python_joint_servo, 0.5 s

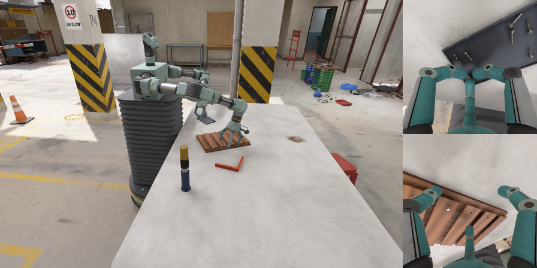R joints 94 24 -125 52 -95 95 -33, 596 -292 47, -20 -9 -98, -88 -43 22, 110, tips 0 -63 147, 54 31 147, -55 31 147. L joints 77 42 -99 130 -140 100 16, 357 162 17, 0 0 -100, 72 -69 0, 12, tips 0 14 133, 12 -7 133, -12 -7 133. Torso joints 304. Base. Camera 585 -1430 702, -13 88 -47, 99 14 0
right.servo_j([1.641, 0.412, -2.175, 0.899, -1.654, 1.664, -0.577])
right.gripper.move(0.110)
right.move_thumb(0.000, -0.063, 0.147)
right.move_index(0.054, 0.031, 0.147)
right.move_middle(-0.055, 0.031, 0.147)
left.servo_j([1.352, 0.725, -1.735, 2.266, -2.436, 1.739, 0.282])
left.gripper.move(0.012)
left.move_thumb(0.000, 0.014, 0.133)
left.move_index(0.012, -0.007, 0.133)
left.move_middle(-0.012, -0.007, 0.133)
torso.move(0.304)
base.move(0.000, 0.000, 0.000)

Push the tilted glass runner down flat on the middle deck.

right.servo_j([1.624, 0.413, -2.173, 0.897, -1.658, 1.645, -0.566])
right.move_thumb(0.000, -0.062, 0.147)
right.move_middle(-0.055, 0.032, 0.147)
left.servo_j([1.352, 0.725, -1.735, 2.265, -2.435, 1.738, 0.281])
left.move_index(0.012, -0.008, 0.132)
